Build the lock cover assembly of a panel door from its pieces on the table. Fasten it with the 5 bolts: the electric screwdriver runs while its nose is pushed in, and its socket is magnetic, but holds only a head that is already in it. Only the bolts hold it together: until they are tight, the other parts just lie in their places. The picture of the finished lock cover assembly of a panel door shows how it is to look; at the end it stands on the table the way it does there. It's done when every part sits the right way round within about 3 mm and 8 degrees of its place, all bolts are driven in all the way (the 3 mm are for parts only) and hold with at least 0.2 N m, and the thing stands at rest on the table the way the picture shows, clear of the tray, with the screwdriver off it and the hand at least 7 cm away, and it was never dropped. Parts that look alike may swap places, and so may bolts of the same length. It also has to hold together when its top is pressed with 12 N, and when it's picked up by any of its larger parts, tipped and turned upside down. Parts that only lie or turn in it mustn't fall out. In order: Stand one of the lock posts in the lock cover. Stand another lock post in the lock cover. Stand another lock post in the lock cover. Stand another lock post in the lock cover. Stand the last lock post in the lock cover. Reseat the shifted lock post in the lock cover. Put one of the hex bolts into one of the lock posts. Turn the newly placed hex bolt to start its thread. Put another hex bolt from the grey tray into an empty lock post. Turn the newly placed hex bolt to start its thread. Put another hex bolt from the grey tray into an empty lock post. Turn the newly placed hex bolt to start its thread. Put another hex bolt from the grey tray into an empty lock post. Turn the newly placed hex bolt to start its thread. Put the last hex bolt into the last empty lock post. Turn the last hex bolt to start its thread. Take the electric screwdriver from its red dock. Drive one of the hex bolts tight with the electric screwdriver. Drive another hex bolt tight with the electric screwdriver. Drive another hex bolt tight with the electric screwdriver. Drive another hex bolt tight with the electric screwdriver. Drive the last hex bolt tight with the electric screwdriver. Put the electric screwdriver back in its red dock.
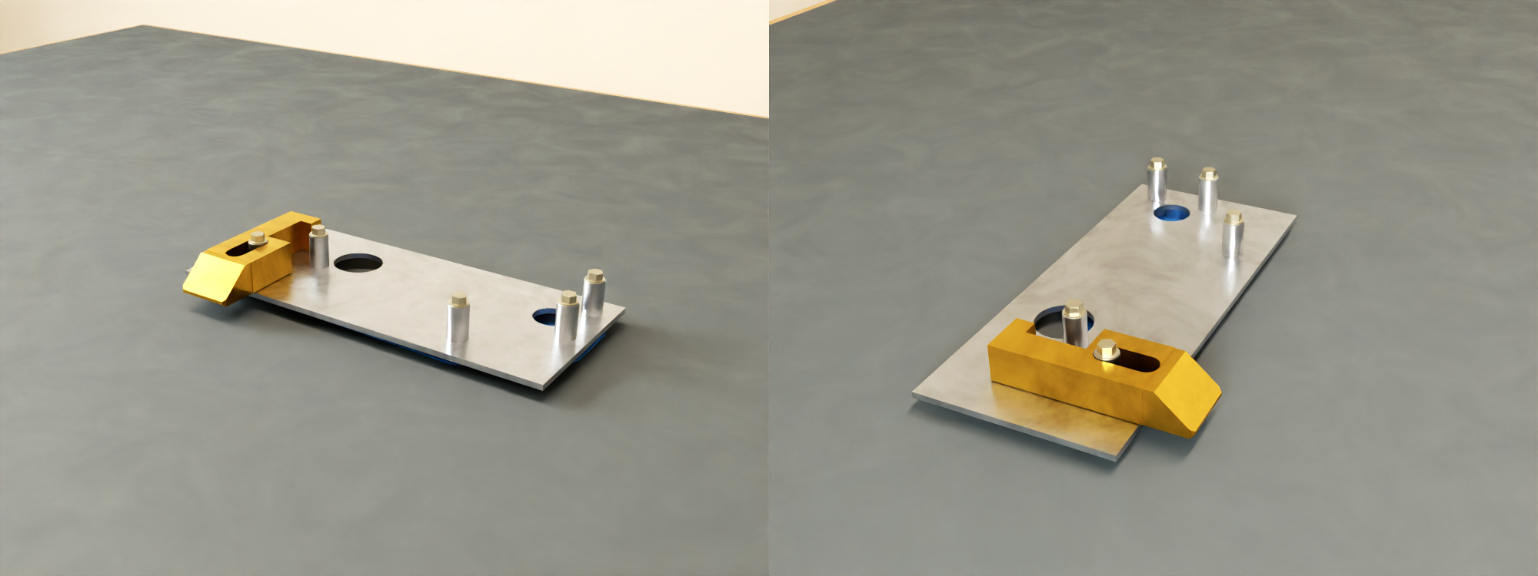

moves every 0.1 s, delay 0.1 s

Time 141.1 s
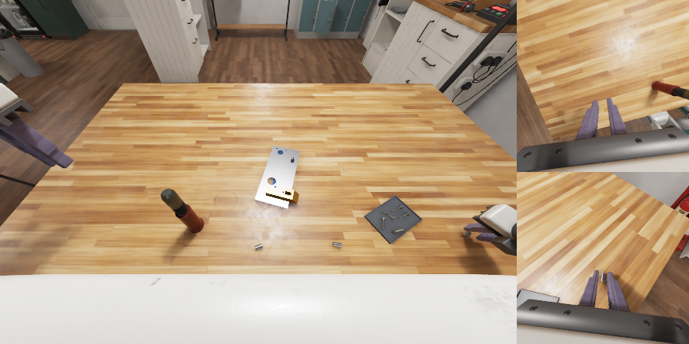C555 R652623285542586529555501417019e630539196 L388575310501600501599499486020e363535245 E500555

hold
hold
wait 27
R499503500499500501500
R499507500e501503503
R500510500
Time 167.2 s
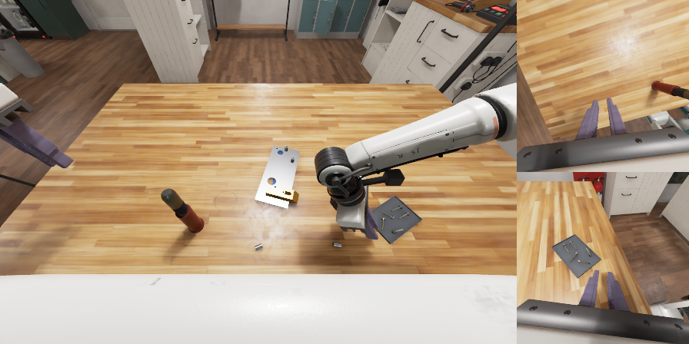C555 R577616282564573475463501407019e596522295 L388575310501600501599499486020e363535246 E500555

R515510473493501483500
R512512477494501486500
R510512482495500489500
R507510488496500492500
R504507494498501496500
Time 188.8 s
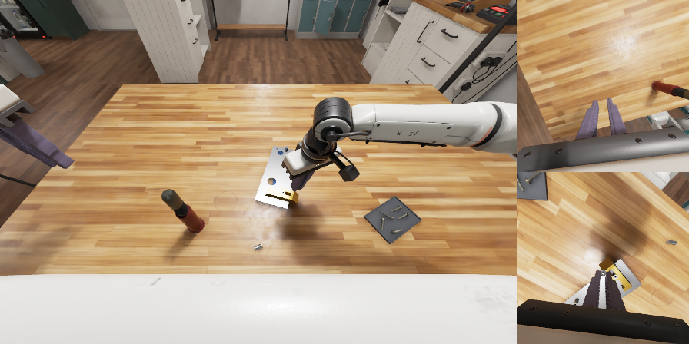C555 R528615318498600505408500461011e603537292 L388576310501600501599499486020e363535245 E500555

R484501510488513496500
R485502509488513497500
R486503508488513497500
R486505508488512498500
R486507507488512499500
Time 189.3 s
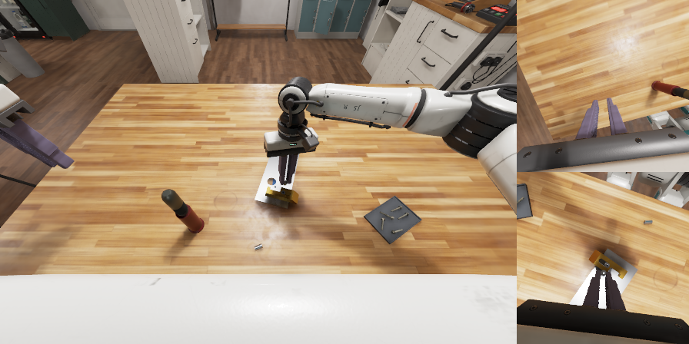C555 R519616323503598480401500486011e585540301 L388576310501600501599499486020e363535245 E500555

R488509506488513499500
R490510505488513499500
R492511504490511500500
R494511502492508501500
R497509501495505501500
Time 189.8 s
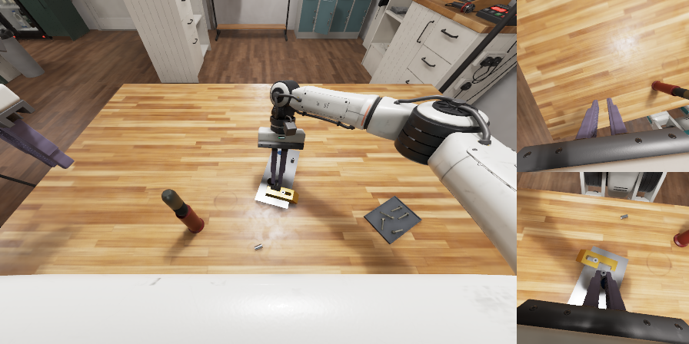C555 R514622326497591458400500508011e570546303 L388576310501600501599499486020e363535245 E500555

R499506500497503500500
R500503500
hold
hold
hold
hold
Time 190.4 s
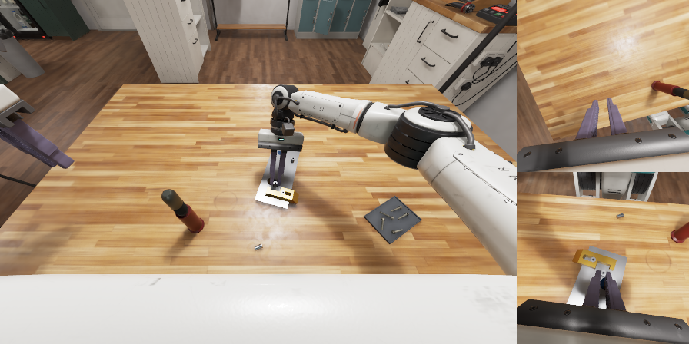C555 R513624326495589454401500512011e567549303 L388576310501600501599499486020e363535245 E500555

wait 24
R501501500
R501502500
R501503500
R501504500
R500503500
R500502500
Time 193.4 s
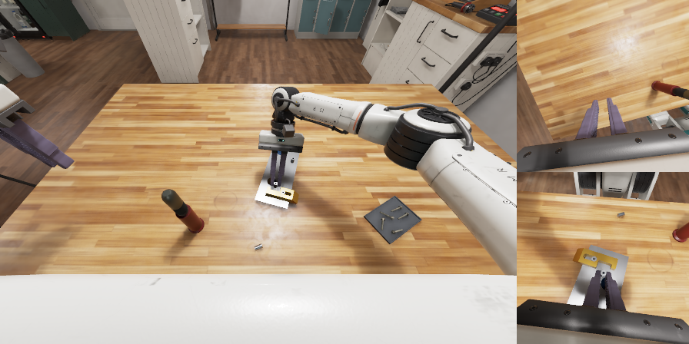C555 R514625326495589454401500512011e567549303 L388576310501600501599499486020e363535245 E500555

hold
R500501500500501500514
R500501500500501500508
hold
hold
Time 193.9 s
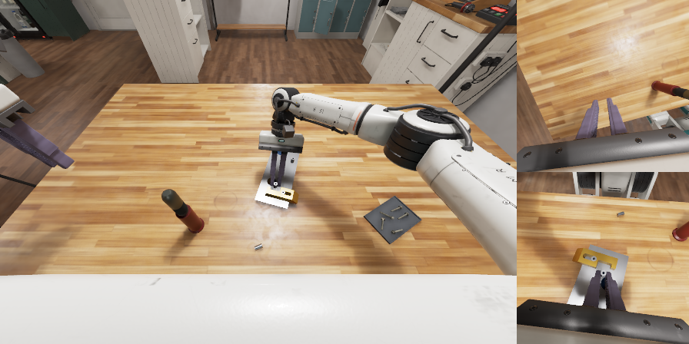C555 R514626326494589454401500513021e567550303 L388576310501600501599499486020e363535245 E500555

hold
hold
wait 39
R500498500
R500495500
R500491500
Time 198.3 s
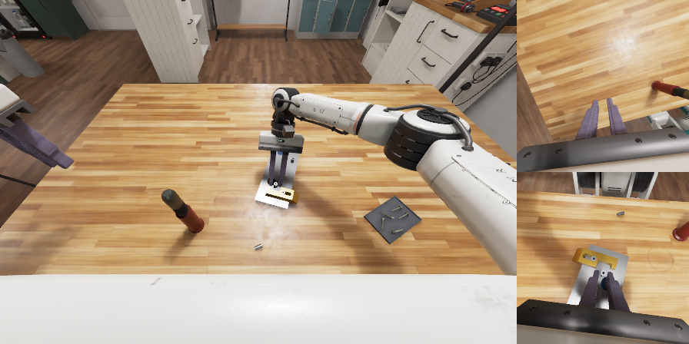C555 R514626326494589454401500513019e567550303 L388576310501600501599499486020e363535245 E500555

R500488500
R499484497499500500500
R497482492497501500500
R493484483495503501500
R489488473494505501500
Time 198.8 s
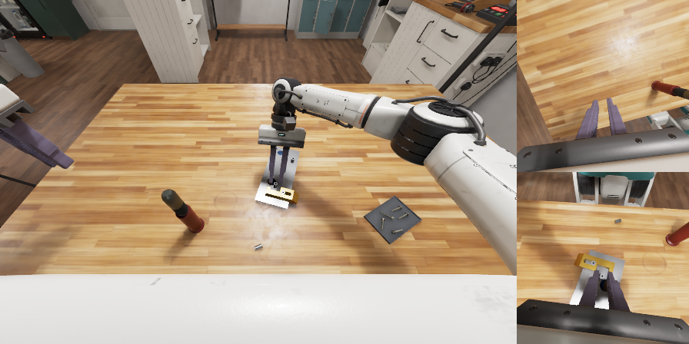C555 R513618325494588453401500514019e569546303 L388576310501600501599499486020e363535245 E500555

R486491463492507501500
R483494456490508502500
R482497453489509503500
R482499452489509503500
R481499452490509504500
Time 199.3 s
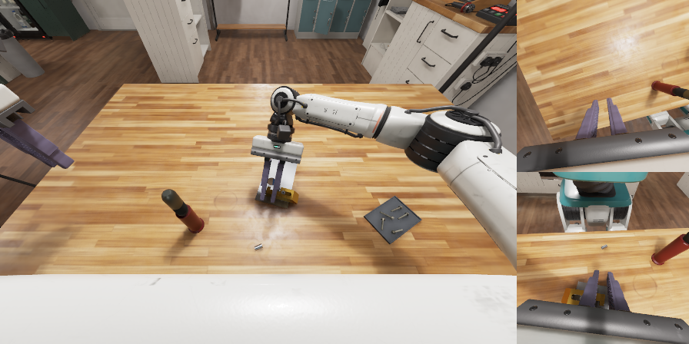C555 R505614304484579441404500527019e577550301 L388576310501600501599499486020e363535245 E500555

R480500452490509504500
R481502452489509504500
R482503452489509504500
R482505451490509505500
R482508451491509505500
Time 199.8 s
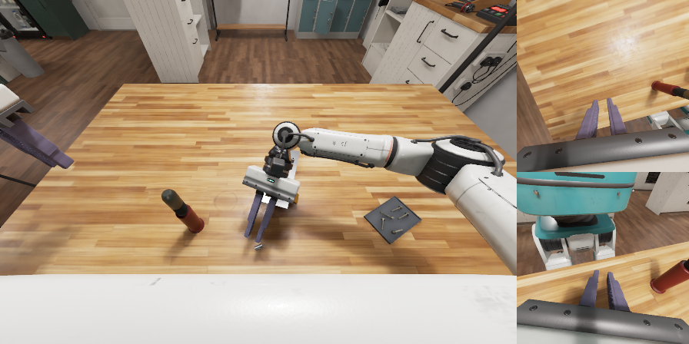C555 R494614277468565431410500543019e585560295 L388576310501600501599499486020e363535245 E500555

R482510455491508505500
R483512459492508506500
R487514467493507505500
R492514476495505504500
R496511485497503502500
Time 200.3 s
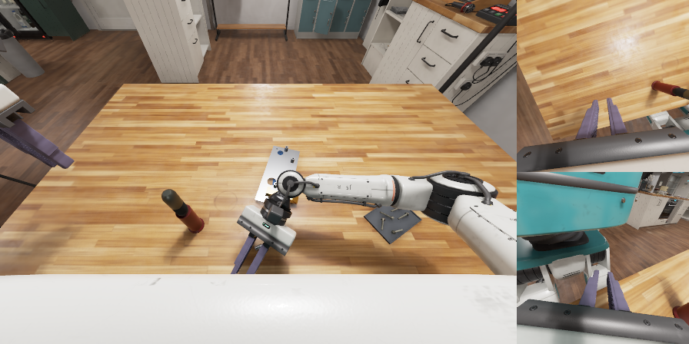C555 R485620253451550429417500556019e590573286 L388576310501600501599499486020e363535245 E500555

R498507493498502501500
R499504498
hold
hold
hold
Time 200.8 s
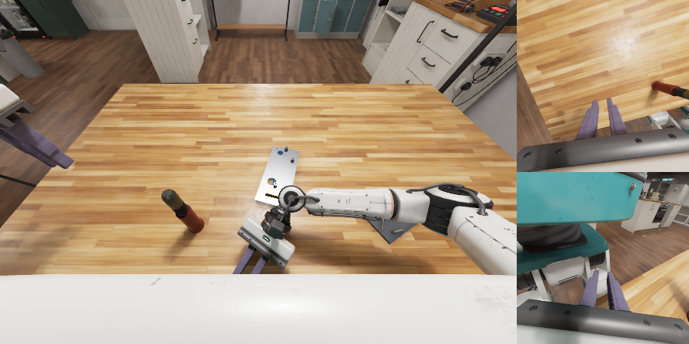C555 R484624249448547429419500559019e591576283 L388576310501600501599499486020e363535245 E500555

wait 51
R501500500500499500500
R502500501501497500500
R504500502501495499500
R507500503502491498500
R510500503503487498500
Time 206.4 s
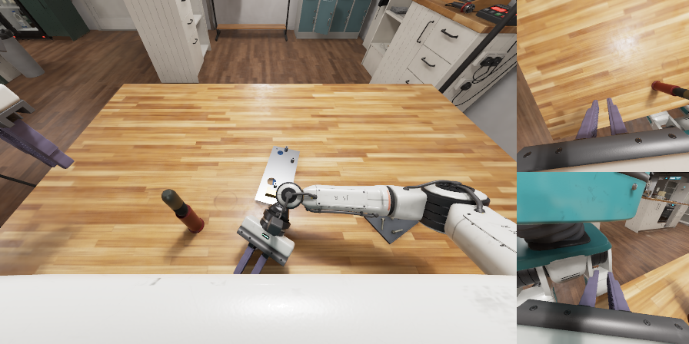C555 R485624250453548426416500554019e590576284 L388576310501600501599499486020e363535245 E500555

R513500503504485498500
R516500501504483498500
R517499501505482498500
R517498501505482499500
R516499500505482499500
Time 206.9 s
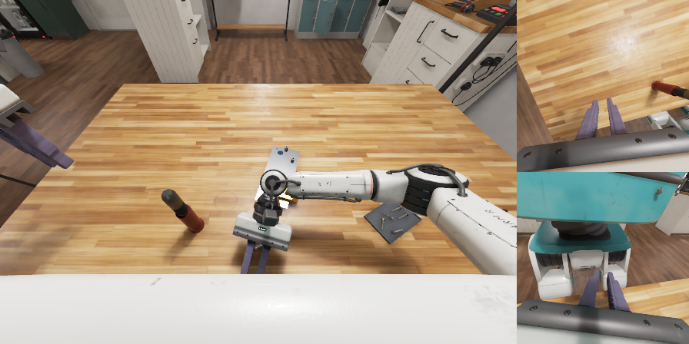C555 R493623251479556420403500526019e581571291 L388576310501600501599499486020e363535245 E500555

R516499499505482499500
R517499499505482499500
R517499498505481500500
R516499498505481500500
R516499498505482500500
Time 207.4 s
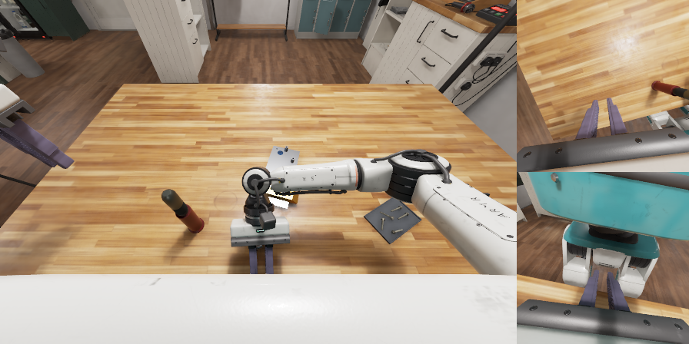C555 R502623250508564423400500490019e572567296 L388576310501600501599499486020e363535245 E500555

R517499499505483501500
R517499500505482501500
R517498500505482502500
R516498501504482502500
R516499503504482502500
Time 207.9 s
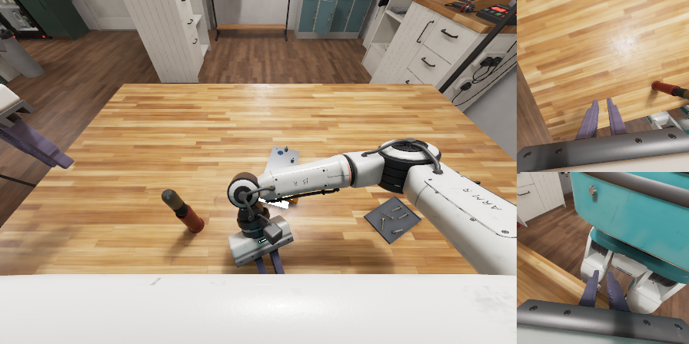C555 R512622249530571437410500457019e566562299 L388576310501600501599499486020e363535245 E500555

R515498504504482502500
R512498506504482503500e490488505
R509498509504482503500e487479507
R505498512504482503500e483477507
R500498513503483503500e482480505
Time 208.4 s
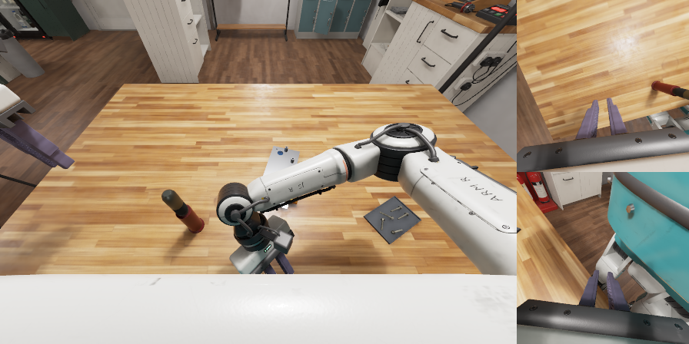C555 R518622253546578456430501428019e560556301 L388576310501600501599499486020e363535245 E500555

R495498514503483504500e479478504
R492499515503482504500
R491500514502482504500
R490500512502482505500
R488500512502482505500
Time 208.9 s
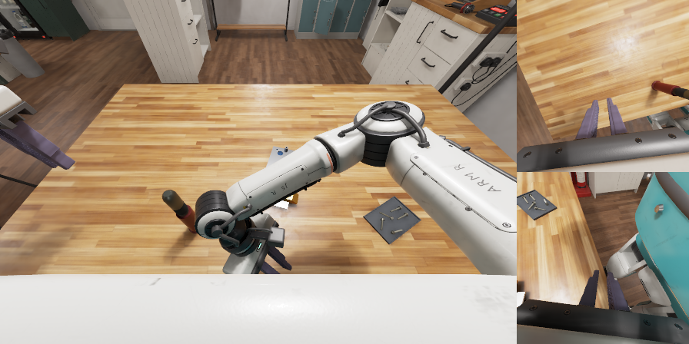C555 R515621261551583477459500409019e549547303 L388577310501600500599499486020e363535245 E500555

R488500512502483505500
R488500511501483505500
R488500511501482505500
R488501512501482505500
R488503512501482505500
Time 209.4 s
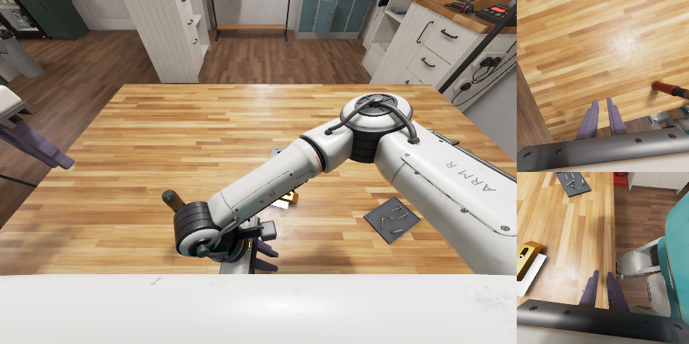C555 R508621267547588497492501400019e542543302 L388576310501600501599499486020e363535245 E500555

R488503511500482505500
R488502511499482505500
R488502512499483505500
R489504511499483505500
R490505508499485505500
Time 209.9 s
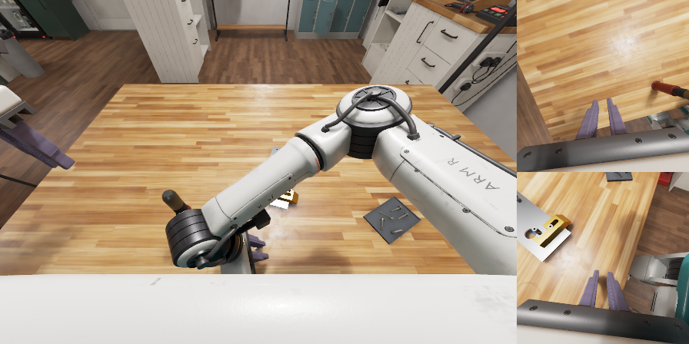C555 R502623274537592511527501404019e540540302 L388576310501600501599499486020e363535245 E500555

R492505506499488504500
R495505504499492502500
R497504502499495501500
hold
R500501500
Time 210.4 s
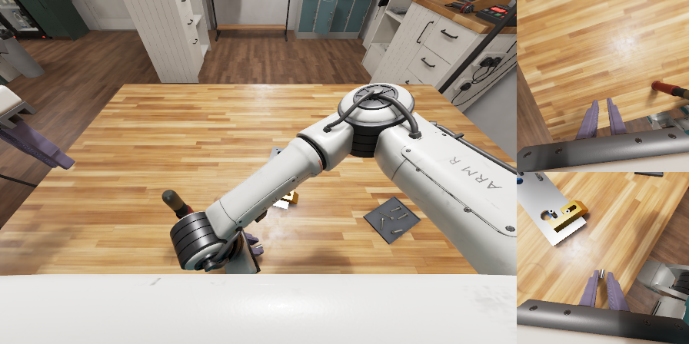C555 R498625276530594516543501410019e540540302 L388576310501600501599499486020e363535245 E500555

hold
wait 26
R500502501500501500500
R501506501500502500500
R501509501500502499500
R501511500500502499500
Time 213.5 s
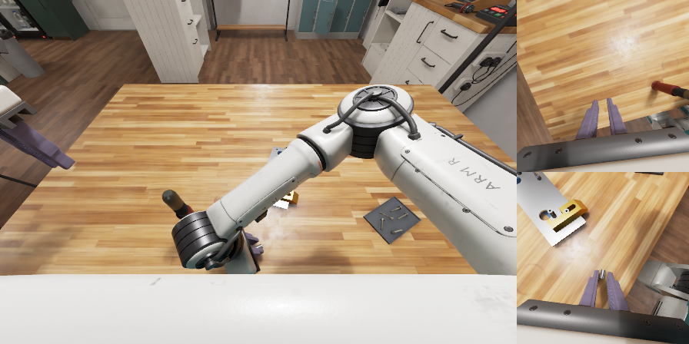C555 R499627276530594515542501409019e540541302 L388576310501600501599499486020e363535245 E500555

R500509500
R500506501
hold
hold
R500502500500500501480
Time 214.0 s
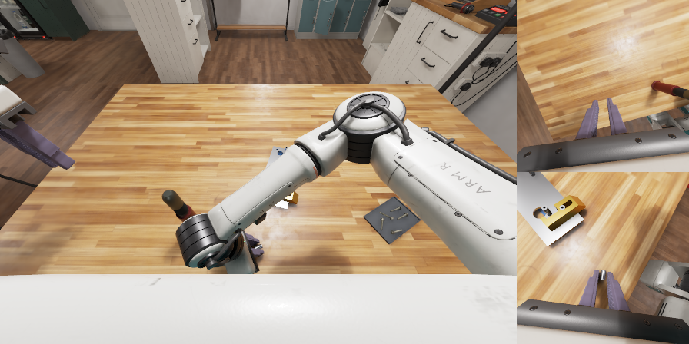C555 R499630277532594515540501408019e540543302 L388576310501600501599499486020e363535245 E500555

hold
hold
hold
hold
R500502501500500500500
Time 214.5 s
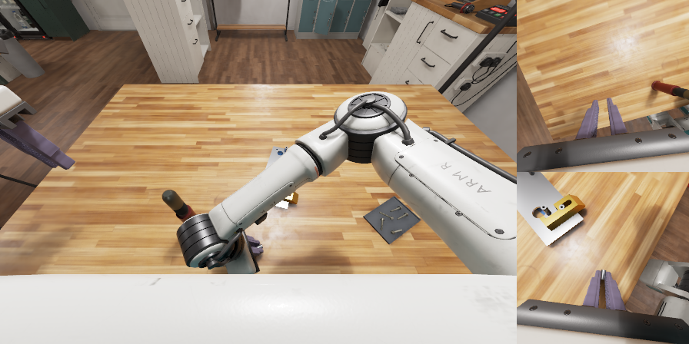C555 R499630277531594514540501408011e540543302 L388576310501600501599499486020e363535245 E500555

hold
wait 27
R500499501
R500495502500501501500
R501489506499502504500
R502483511497503507500
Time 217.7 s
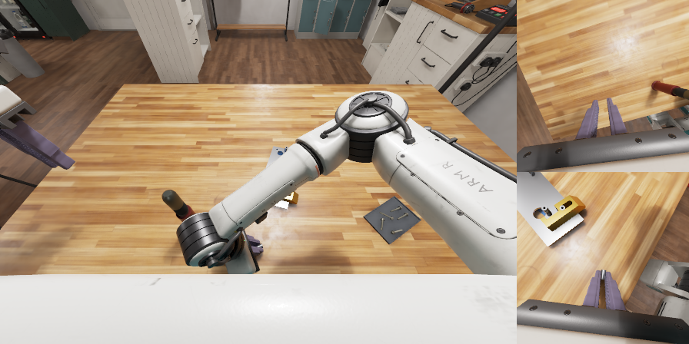C555 R499629277531594514540501408011e541542302 L388576310501600501599499486020e363535245 E500555

R503480517495505510500
R505479523495506513500
R506481529495507515500
R507485533495508516500
R507489535495508516500
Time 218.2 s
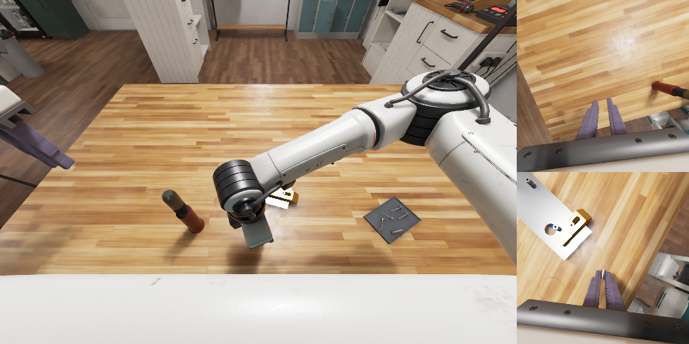C555 R501619288511599504530501405011e565536305 L388576310501600501599499486020e363535245 E500555

R506492535496507516500
R507493535497507516500
R507493536497508516500
R507494537497508516500
R507496538498507517500
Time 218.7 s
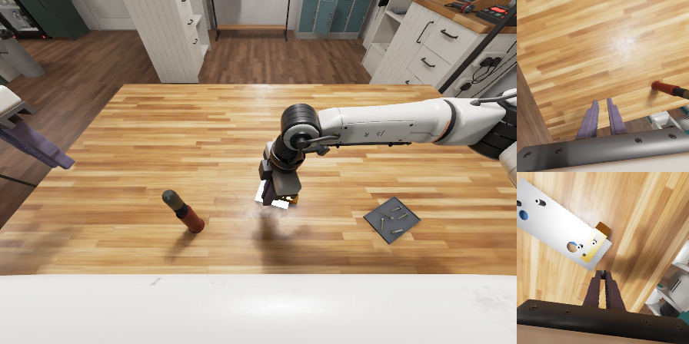C555 R505613308480598497516500401011e592539297 L388576310501600501599499486020e363535245 E500555

R508497538499507517500
R509499537500508517500
R508500538500508517500
R507500539500508516500
R507501538501508516500
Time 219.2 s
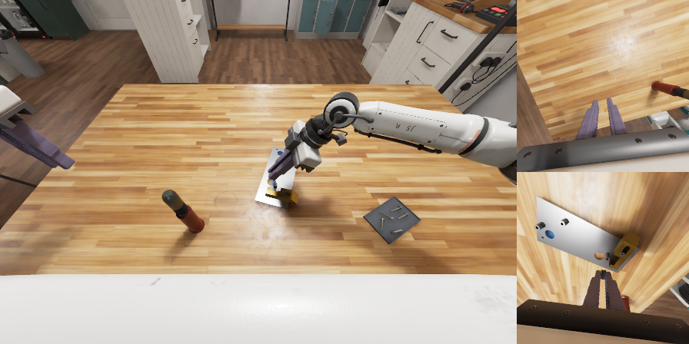C555 R510612329449586500501501400011e606547288 L388576310501600501599499486020e363535245 E500555

R507502537501508517500
R507503538502508517500
R507505538502508517500
R507506537503508517500
R508508536504508516500
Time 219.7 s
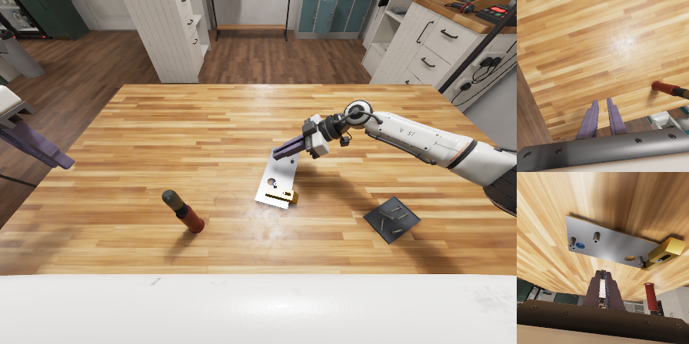C555 R514613350425565510486500401011e607558283 L388576310501600501599499486020e363535245 E500555

R508511534504508515500
R507513531504507515500
R505515524503506513500
R502515516503505509500
R500511509502503505500
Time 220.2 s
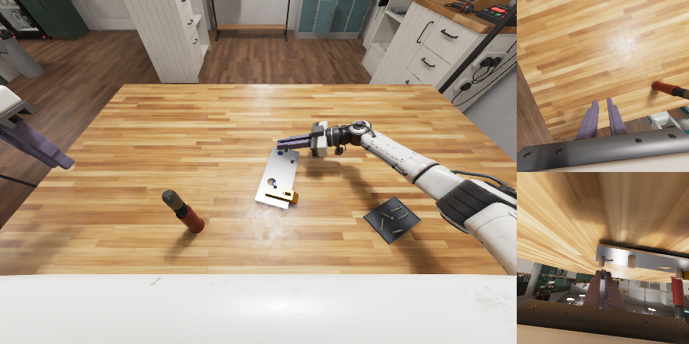C555 R518620368412540524474500404011e597573282 L388576310501600501599499486020e363535245 E500555

R500507503501502502500
R500503500
hold
hold
hold
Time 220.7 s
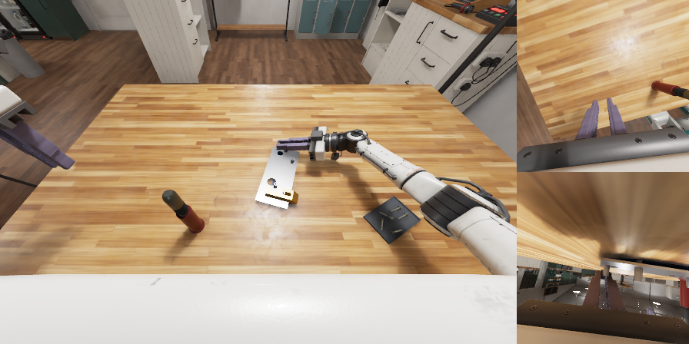C555 R518623370411535528470501405011e593576282 L388576310501600501599499486020e363535245 E500555

hold
hold
hold
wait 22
R500504499
hold
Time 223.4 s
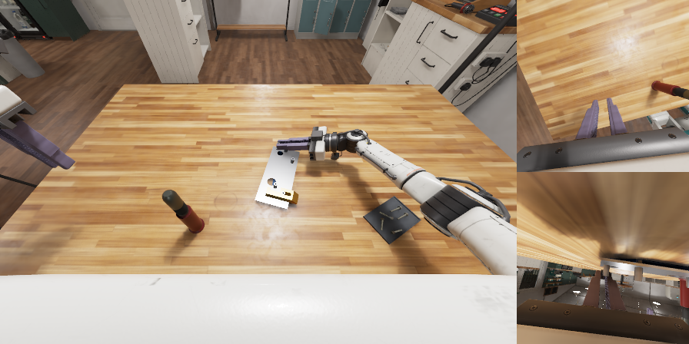C555 R518623370411535528470501405011e593576282 L388576310501600501599499486020e363535245 E500555

R499506498
R498508498
R499509498
R501510498
hold
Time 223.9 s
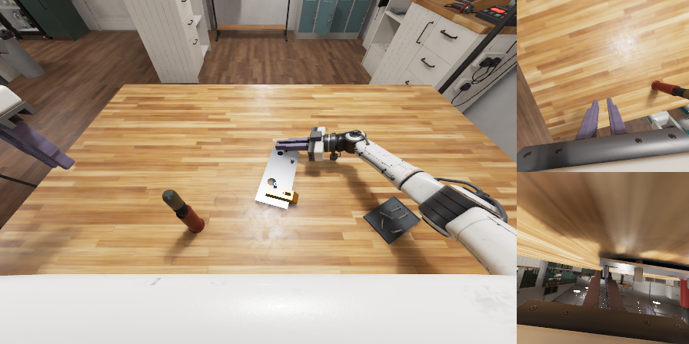C555 R517623370410534528470501405011e593576282 L388576310501600501599499486020e363535245 E500555

hold
R502510498499500499515
R503510498499500499505
hold
R503510499
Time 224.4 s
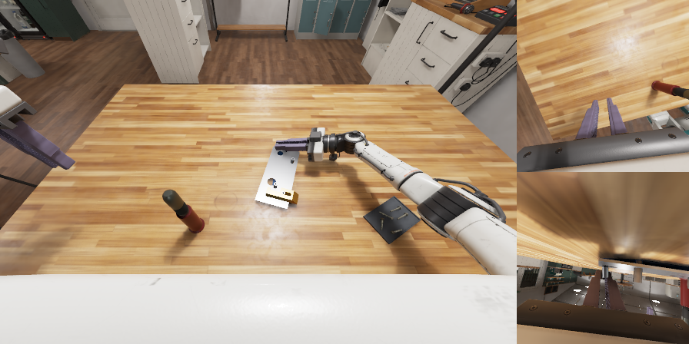C555 R517623370410533528470500405012e592577282 L388576310501600501599499486020e363535245 E500555

R503507501500500498500
hold
hold
hold
hold
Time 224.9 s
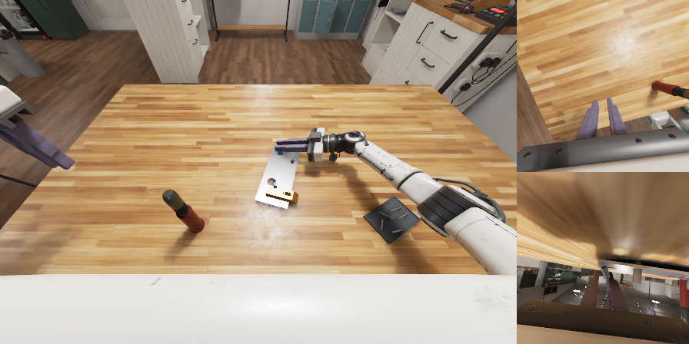C555 R517623370410534528471500404017e592577282 L388576310501600501599499486020e363535245 E500555

hold
hold
hold
hold
hold
hold
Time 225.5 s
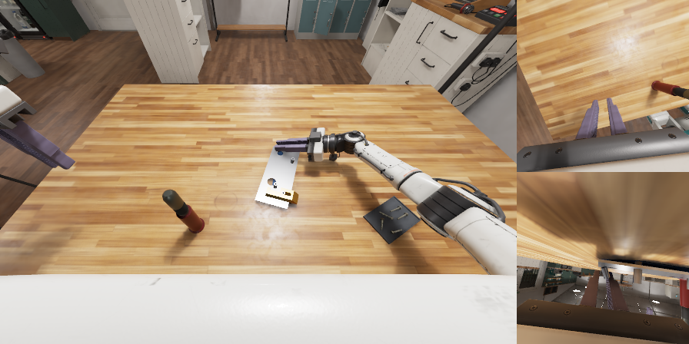C555 R517623370410534528471500404017e592577282 L388576310501600501599499486020e363535245 E500555

hold
hold
hold
hold
hold
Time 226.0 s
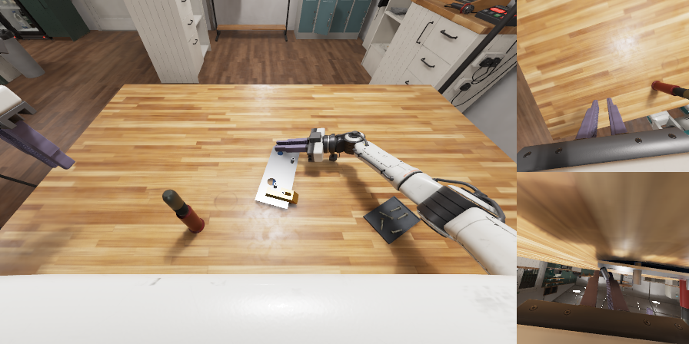C555 R517624370410534528471500404017e592577282 L388576310501600501599499486020e363535245 E500555

hold
hold
hold
R503506500
hold
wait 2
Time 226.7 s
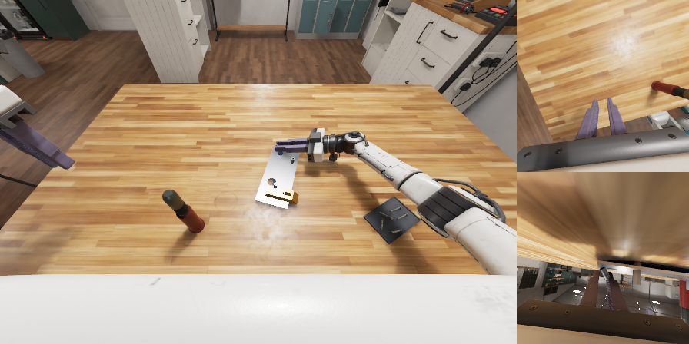C555 R517624370410534528471500404017e592577282 L388576310501600501599499486020e363535245 E500555

hold
hold
hold
hold
hold
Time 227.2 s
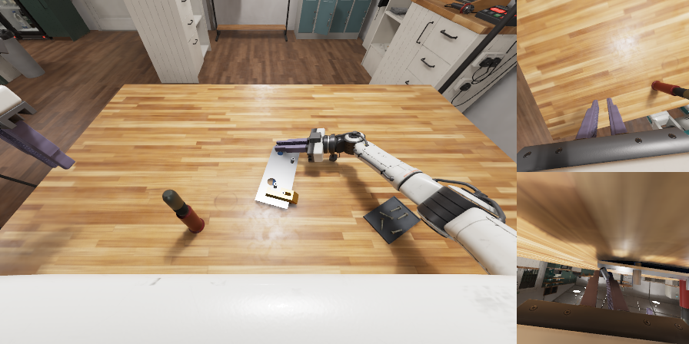C555 R517624370410534528471500404017e592577282 L388576310501600501599499486020e363535245 E500555

hold
hold
hold
hold
hold
